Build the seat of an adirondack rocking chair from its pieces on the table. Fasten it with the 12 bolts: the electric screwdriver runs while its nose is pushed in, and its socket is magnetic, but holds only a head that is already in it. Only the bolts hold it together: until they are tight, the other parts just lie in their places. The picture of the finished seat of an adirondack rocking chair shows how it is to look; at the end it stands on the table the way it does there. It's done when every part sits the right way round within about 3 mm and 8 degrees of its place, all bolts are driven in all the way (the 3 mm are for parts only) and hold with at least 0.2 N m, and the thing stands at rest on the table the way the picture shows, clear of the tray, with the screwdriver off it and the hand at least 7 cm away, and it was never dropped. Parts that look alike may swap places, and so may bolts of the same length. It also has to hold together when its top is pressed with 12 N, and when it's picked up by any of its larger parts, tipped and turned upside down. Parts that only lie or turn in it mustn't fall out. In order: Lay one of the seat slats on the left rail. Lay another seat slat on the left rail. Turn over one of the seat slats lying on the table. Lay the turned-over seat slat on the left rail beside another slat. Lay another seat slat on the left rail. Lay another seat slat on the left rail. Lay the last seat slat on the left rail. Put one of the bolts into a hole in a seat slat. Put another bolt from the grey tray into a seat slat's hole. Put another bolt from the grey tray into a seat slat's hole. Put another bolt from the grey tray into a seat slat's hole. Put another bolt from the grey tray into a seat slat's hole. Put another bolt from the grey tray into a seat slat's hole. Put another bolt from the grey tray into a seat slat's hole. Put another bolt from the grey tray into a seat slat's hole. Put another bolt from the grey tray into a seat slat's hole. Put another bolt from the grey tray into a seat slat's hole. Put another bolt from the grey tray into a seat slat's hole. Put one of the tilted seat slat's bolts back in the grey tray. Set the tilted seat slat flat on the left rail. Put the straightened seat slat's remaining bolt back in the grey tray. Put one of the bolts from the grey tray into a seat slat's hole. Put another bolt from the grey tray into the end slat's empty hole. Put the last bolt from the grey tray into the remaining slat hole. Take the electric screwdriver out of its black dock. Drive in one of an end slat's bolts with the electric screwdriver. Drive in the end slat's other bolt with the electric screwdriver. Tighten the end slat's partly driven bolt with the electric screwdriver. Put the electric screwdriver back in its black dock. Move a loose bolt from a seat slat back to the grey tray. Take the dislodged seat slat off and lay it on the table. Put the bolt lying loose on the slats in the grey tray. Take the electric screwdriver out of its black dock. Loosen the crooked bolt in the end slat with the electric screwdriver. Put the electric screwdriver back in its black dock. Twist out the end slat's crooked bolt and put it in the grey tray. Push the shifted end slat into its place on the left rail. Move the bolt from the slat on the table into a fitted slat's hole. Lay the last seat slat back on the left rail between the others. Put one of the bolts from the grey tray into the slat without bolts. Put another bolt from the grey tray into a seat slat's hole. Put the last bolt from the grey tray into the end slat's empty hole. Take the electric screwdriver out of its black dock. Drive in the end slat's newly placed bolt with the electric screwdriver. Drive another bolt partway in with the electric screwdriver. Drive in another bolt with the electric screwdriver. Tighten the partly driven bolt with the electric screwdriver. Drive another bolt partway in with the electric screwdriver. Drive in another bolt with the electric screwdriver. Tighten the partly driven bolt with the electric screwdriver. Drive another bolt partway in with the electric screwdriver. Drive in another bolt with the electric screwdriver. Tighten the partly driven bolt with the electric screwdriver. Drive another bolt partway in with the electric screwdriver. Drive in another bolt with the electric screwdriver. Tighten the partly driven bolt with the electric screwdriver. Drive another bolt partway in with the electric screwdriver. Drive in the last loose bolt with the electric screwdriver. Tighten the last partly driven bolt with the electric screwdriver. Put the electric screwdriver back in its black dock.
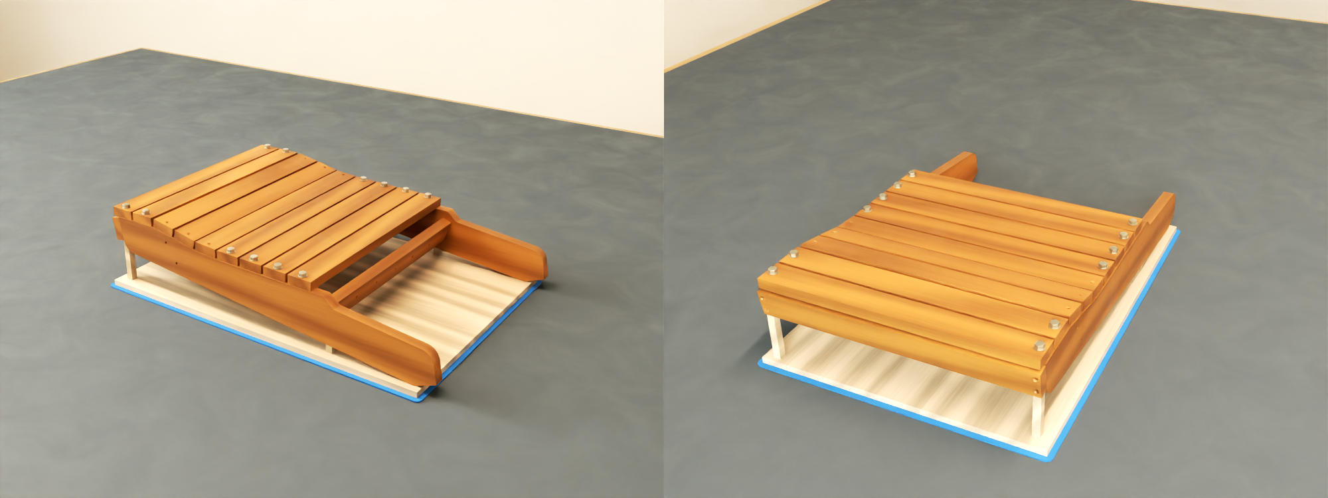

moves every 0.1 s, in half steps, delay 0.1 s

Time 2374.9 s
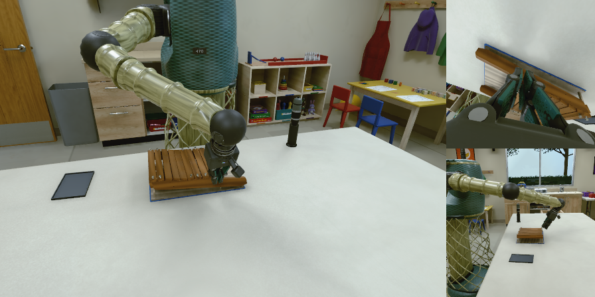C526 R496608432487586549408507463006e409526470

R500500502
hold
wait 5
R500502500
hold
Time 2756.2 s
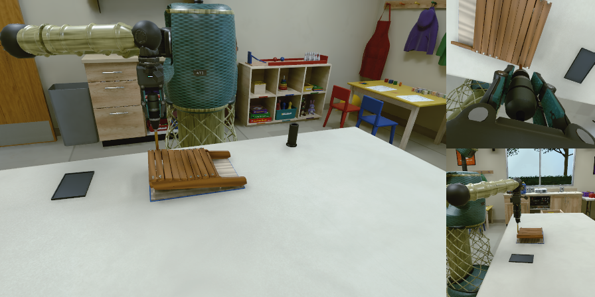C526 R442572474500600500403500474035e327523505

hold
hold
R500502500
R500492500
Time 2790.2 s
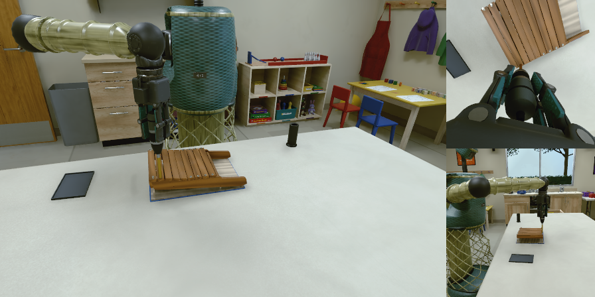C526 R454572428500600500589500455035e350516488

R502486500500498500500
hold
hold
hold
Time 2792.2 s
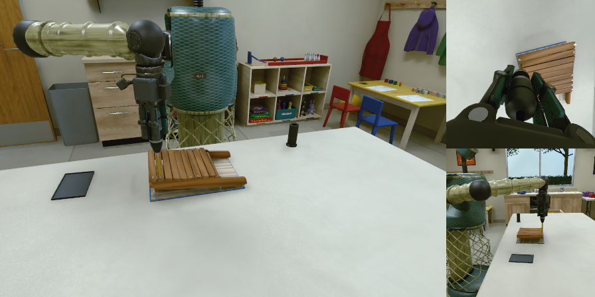C526 R454571428500600500527500596035e350519488

R502500500500400500500
R502498500500398500500e502508498
R502496502500398500500
R502498502500398500500
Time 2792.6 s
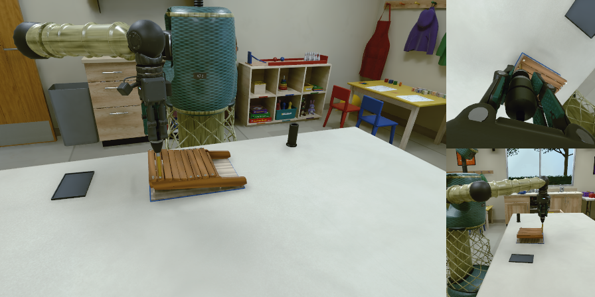C526 R454571427500600500445500584035e350521487

R502496502500398500500e502506498
R502496502500398500500
R502498502500398500500
R500500502500400500500e500508498
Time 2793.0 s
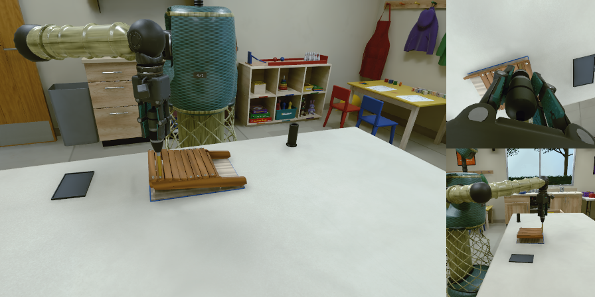C526 R455571428500600500402500522035e350522487

R500498502500404500500
R502498500500422500500
R502500502500444500500
R502498500500472500500
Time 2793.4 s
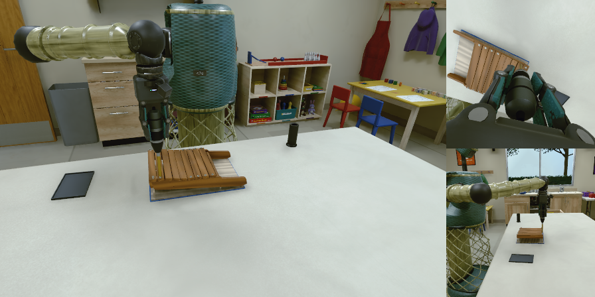C526 R455571428500600500411500455035e350523487

R500500502
R500500502
R500500502
hold
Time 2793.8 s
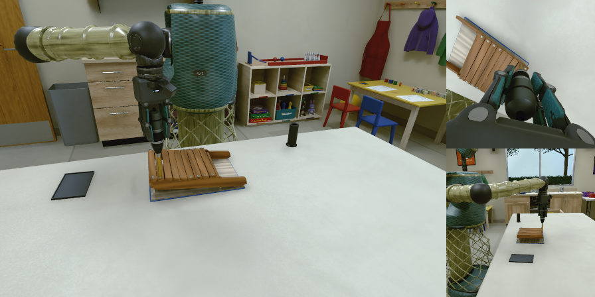C526 R455572428500600500417500444035e350524487

R500498502
R500498502500498500500
R500498500e500508500
R500496498
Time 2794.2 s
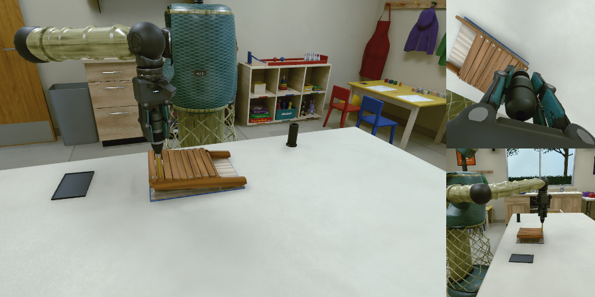C526 R455572428500600500417500444035e350524487

R502496498
R504496500
R506496502
R504496504
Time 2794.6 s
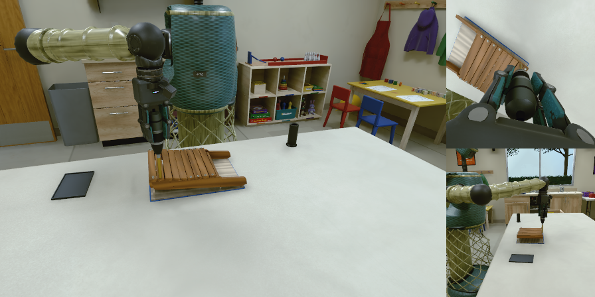C526 R455572427500600501417501444035e350525487

R502496504
R500498504
R498498504
R498498502
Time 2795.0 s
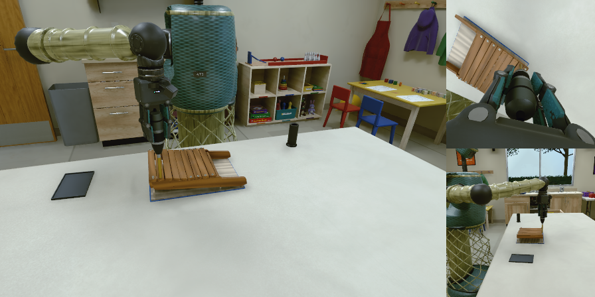C526 R455572428500600500417499444035e350525487

R498498500
R500498498
hold
R502500500
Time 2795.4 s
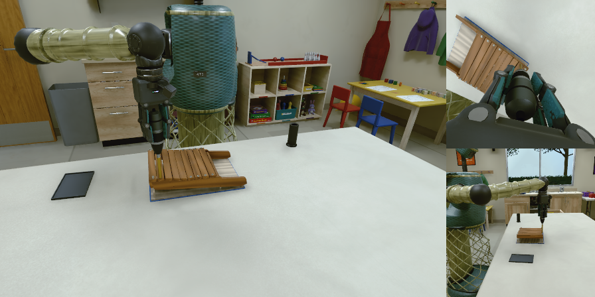C526 R454572428501600500417500444035e350525487

R502500502500506502500
R502500500500524502500
R500500500500546500500
R500500500500572500500e500500500
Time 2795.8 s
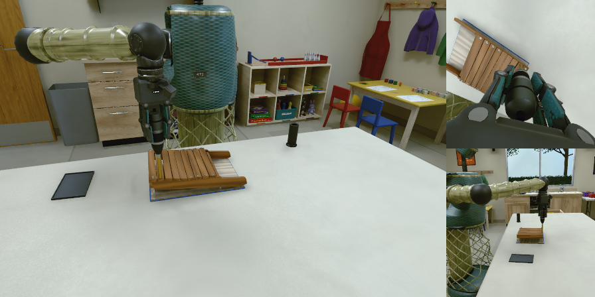C526 R455572428500600500413500450035e350524487

R500500500500592500500
R500500500500600500500
R500500500500602500500e500496500
R500500500500602500500
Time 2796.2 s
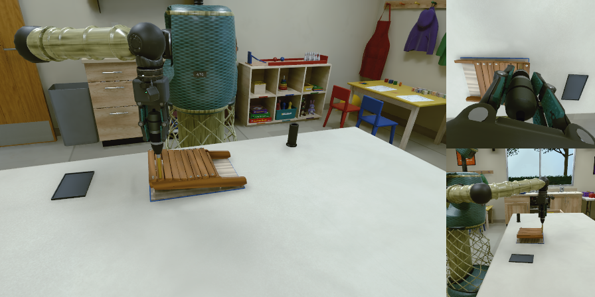C526 R455572428500600500400500502035e350523487

R500500500500604500500
R500500500500604500500e500498500
R500500500500602500500
R500500500500600500500
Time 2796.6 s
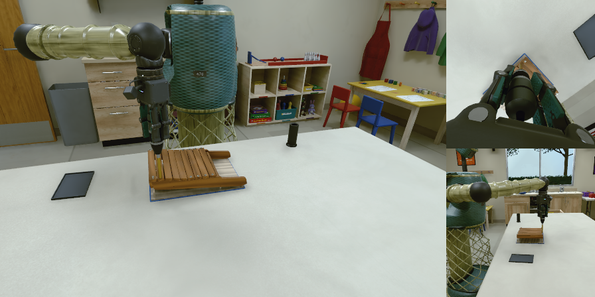C526 R454572428500600500437500578035e350522487

R500500502500600500500e500496502
R500500502500602500500
R500500502500602500500
R500498502500602500500e500494500
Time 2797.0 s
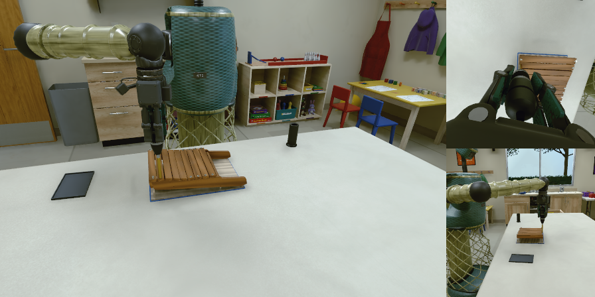C526 R454573428500600500508500600035e350521487

R502500502500602502500
R500500502500604500500
R500500502500602500500e498496502
R500500502500602500500
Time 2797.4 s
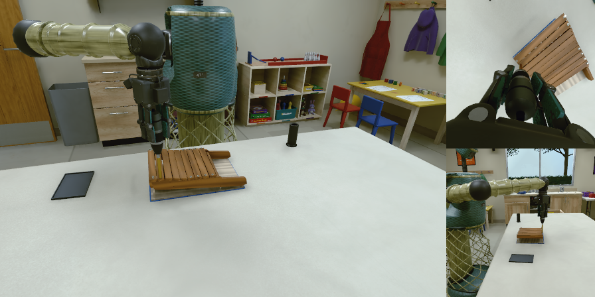C526 R454572428499600500568500573035e350519488

R502500500500602500500
R502500500500602500500e500494500
R502500502500596502500
R502500502500578500500
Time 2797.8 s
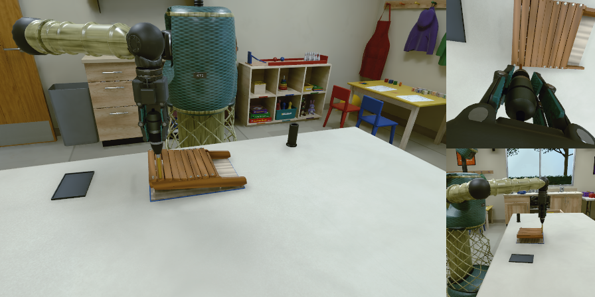C526 R454572428500600500600500496035e350518488

R500500502500556500500
R500500502500530500500
hold
hold
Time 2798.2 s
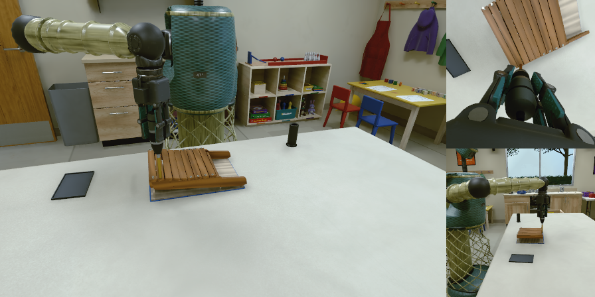C526 R454572428500600500589500455035e350516488

hold
hold
hold
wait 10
R500498500500496500500
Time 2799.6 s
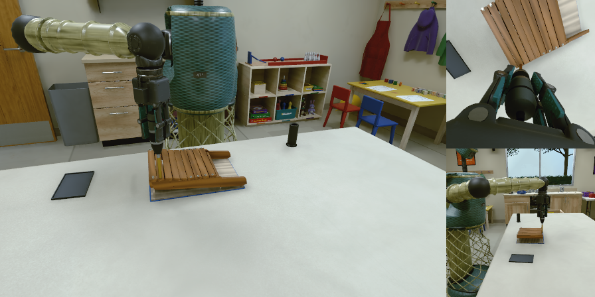C526 R454572428500600500589500454035e350516488

R500494500500494500500
R500490500
R502486500
R502486502e502502498
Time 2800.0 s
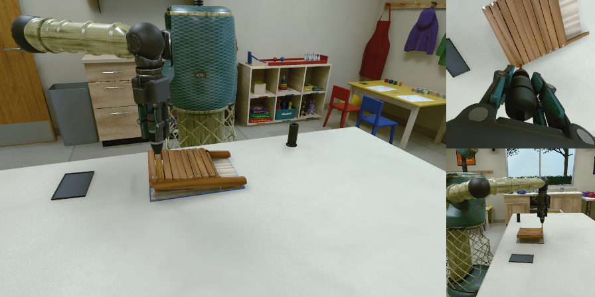C526 R454572428500600500590500456035e350516488

hold
hold
hold
hold
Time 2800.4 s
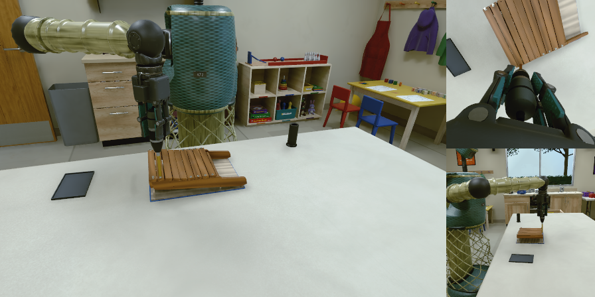C526 R454571428500600500590500456035e350516488

R500496502500496500500
R500496500500478500500
R500498500500456500500
R502498500500430500500
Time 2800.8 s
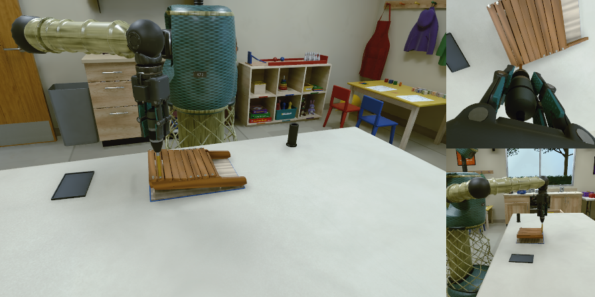C526 R454571428500600500594500467035e350516488

R502496500500410500500e502510498
R500496500500402500500
R500498500500400500500
R500496500500400500500e502508498
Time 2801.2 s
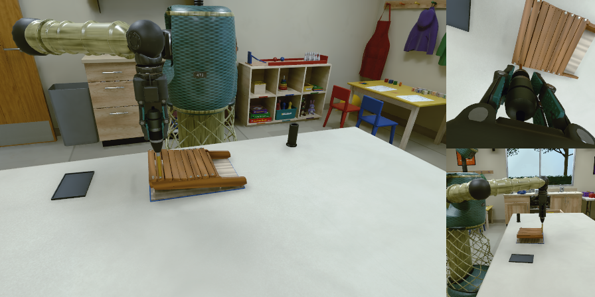C526 R454571428500600500595500532035e350518488

R500496500500400500500
R500498500500398500500
R502498500500398500500e502510498
R502498500500398500500
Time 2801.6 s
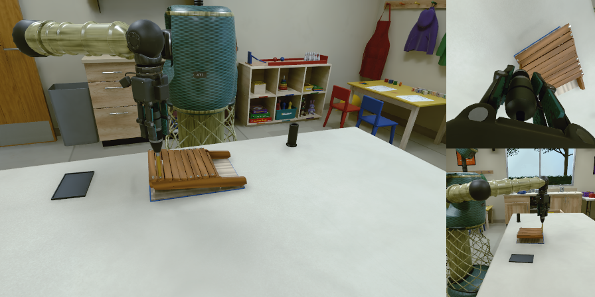C526 R454571428500600500546500589035e350519488

R502498500500400500500
R502496500500400500500e502506498
R502496500500398500500
R502498500500398500500
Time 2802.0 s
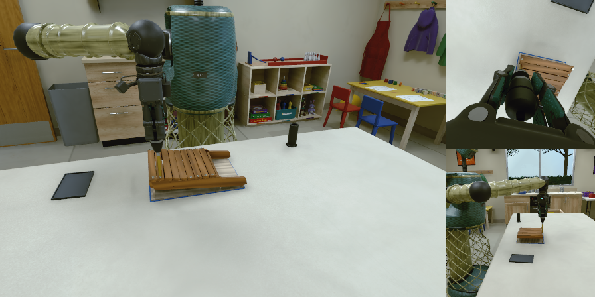C526 R454571428500600500472500596035e350521487

R502498502500400500500e500508498
R502496502500398500500
R502498502500398500500
R502500502500400500500e502508500
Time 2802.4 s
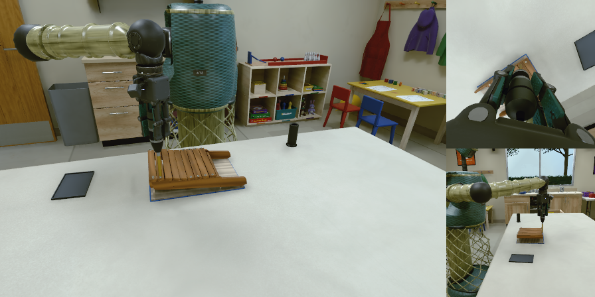C526 R454571427500600500419500558035e350522487

R502496500500400500500
R500496500500398500500
R500492502500402500500e500504500
R502498504500420500500
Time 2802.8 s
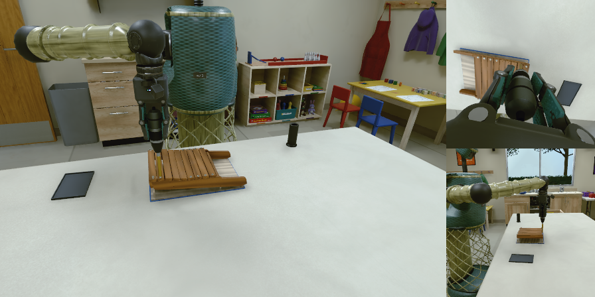C526 R455571427500600500403500477035e350523487

R502498502500442500500
R500498500500468500500
R500500502
R500502500
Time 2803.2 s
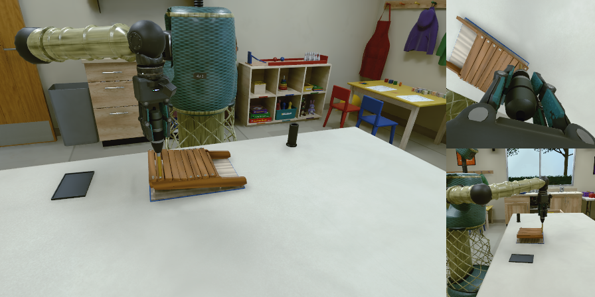C526 R455571428500600500417500444035e350524487

R500502500
R500500502
R500498504500498500500
R498498502
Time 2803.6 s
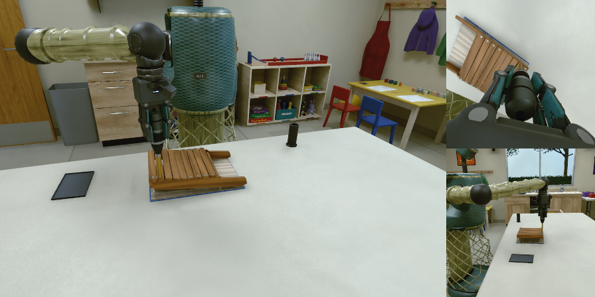C526 R455572428500600500417500444035e350525487

R498496500
R500496498
R504496498
hold
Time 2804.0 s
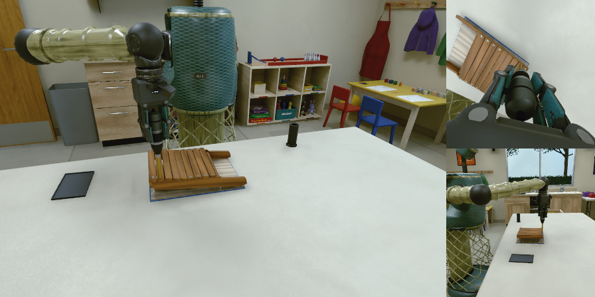C526 R454572428501600500417501444035e350525487

R504496502
R504496504
R502496504
R500498504
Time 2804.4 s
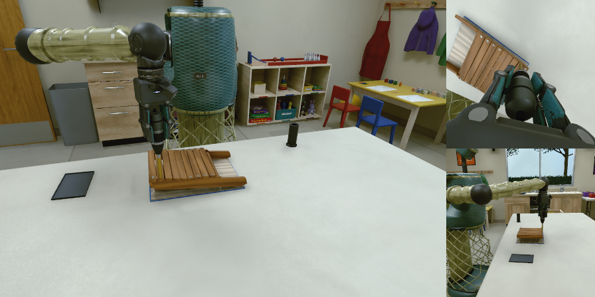C526 R455572428500600500417500444035e351525487

R498498504
R498498502
R498498500
R500498498
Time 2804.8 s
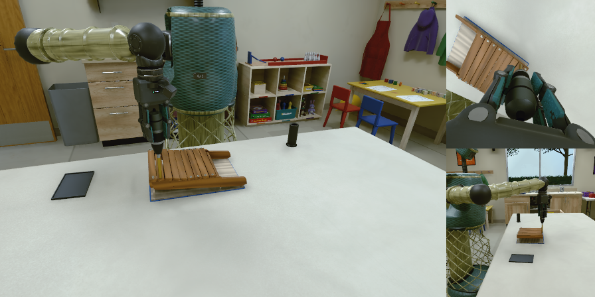C526 R455572428500600499417500444035e350525487

R502500500
hold
R502500502500504500500
R500500500500522500500
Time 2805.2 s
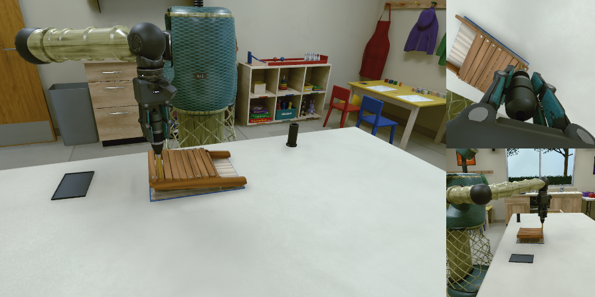C526 R455572428500600500417500444035e350525487

R500500500500544500500e500504498
R500500500500570500500
R502500500500592500500
R500500500500600500500e502498500
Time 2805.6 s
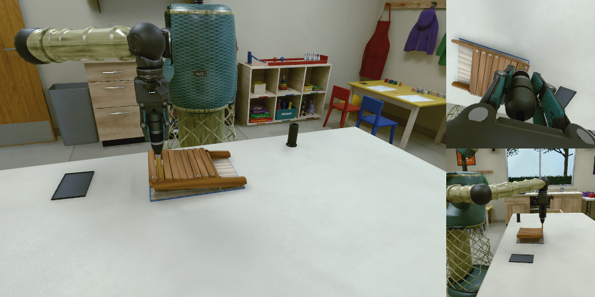C526 R455572428500600500402500481035e350525487

R500500500500600500500
R500500500500602500500
R500498500500602500500e500496500
R500500500500602502500
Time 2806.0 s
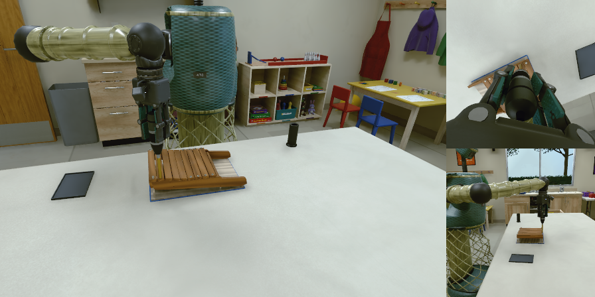C526 R454572427500600500416500554035e350523487

R500500500500604500500
R500500502500604500500e498496502
R500500502500602500500
R500500502500600500500
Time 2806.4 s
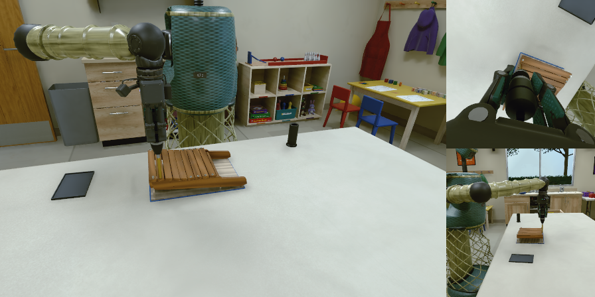C526 R454572428500600500477500597035e350522487

R500498500500602500500e498496500
R500500502500602500500
R500500502500604500500
R500500502500602500500e500496502
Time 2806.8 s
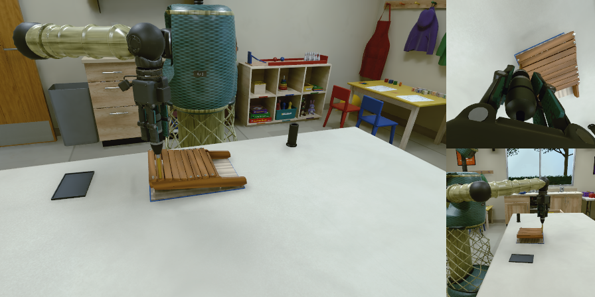C526 R454572428500600500542500591035e350521487

R502500502500602500500
R502500502500602502500e502496500
R502498502500602500500
R502500502500602500500
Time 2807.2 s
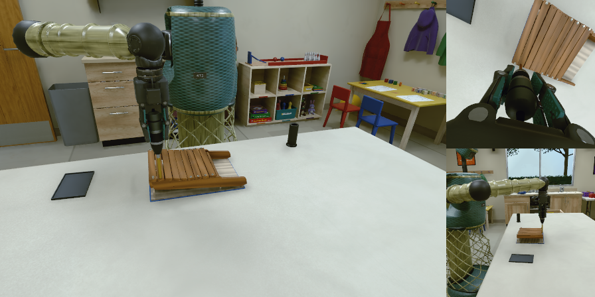C526 R454572428500600500594500535035e350520488

R502500500500598500500e500496500
R502500500500582500500
R500500500500558500500
R500500502500530500500
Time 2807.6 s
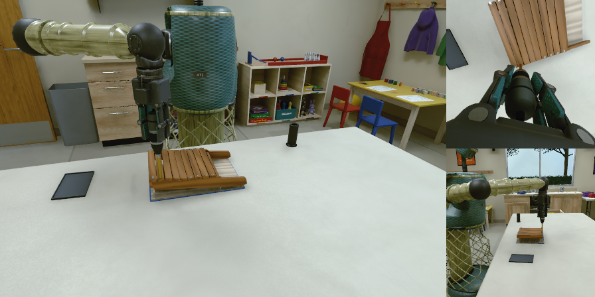C526 R454572428500600500592500462035e350518488

R500500502500510500500
hold
hold
R502500500
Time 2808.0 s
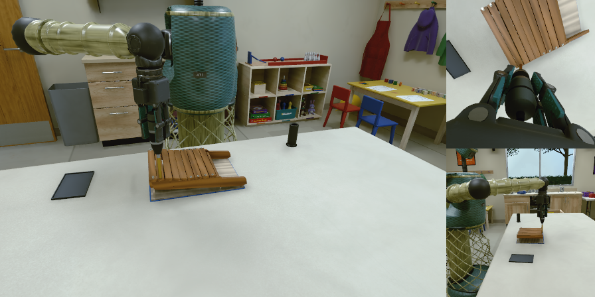C526 R454572428500600500589500454035e350518488

hold
hold
hold
hold
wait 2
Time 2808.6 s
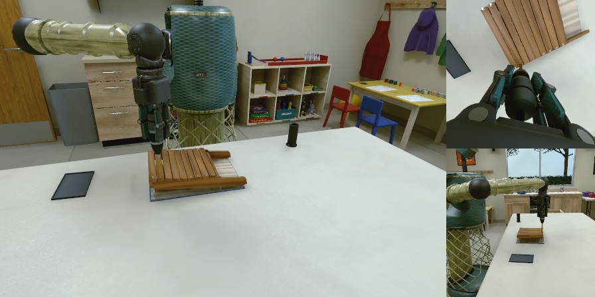C526 R454572428500600500589500454035e350517488

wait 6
R500498500
R500496500500496500500
R500492502
R502488502
R502486502500498500500
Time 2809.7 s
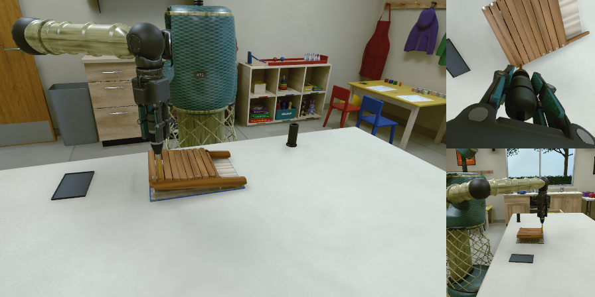C526 R454572428500600500590500456035e350517488

hold
R500496500
hold
hold
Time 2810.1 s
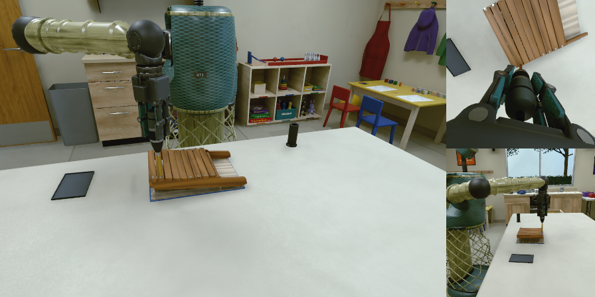C526 R454571428500600500590500457035e350517488

hold
R502496502500490500500
R500496502500468500500
R500498500500442500500e500508498
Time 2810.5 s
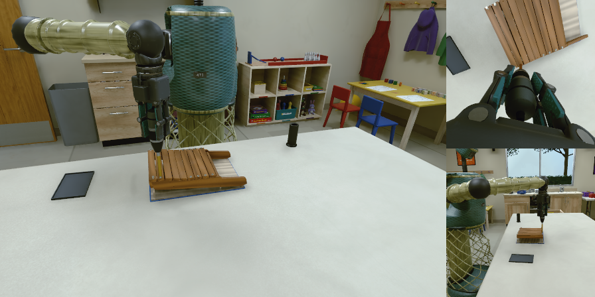C526 R454571428500600501593500462035e350517488

R500498500500420500500
R500498500500404500500
R500498500500400500500e500512500
R500496500500400500500
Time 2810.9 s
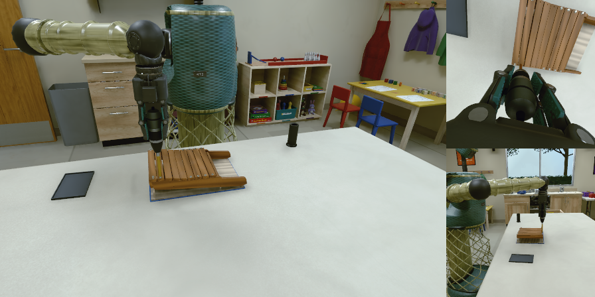C526 R454571428500600501597500524035e350518488

R500498500500400500500
R502494500500398500500e500506498
R502498500500398500500
R502500500500400500500
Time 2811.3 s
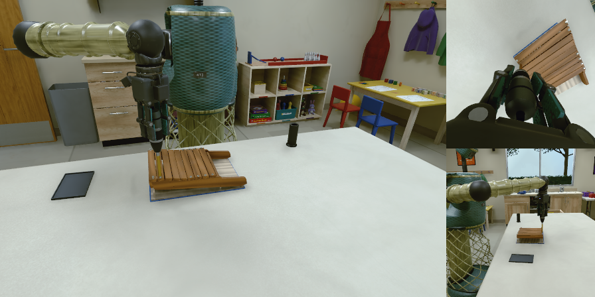C526 R454571428500600500562500579035e350520487

R502498500500400500500e500508500
R502496500500398500500
R500496500500398500500
R502496500500398500500e500506500
